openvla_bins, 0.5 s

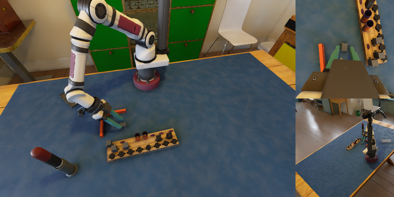R -135 113 654, 52 54 66, 0 77 -64, 33. Camera 614, -3 -64 -77

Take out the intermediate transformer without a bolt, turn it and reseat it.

129 131 132 128 128 128 106
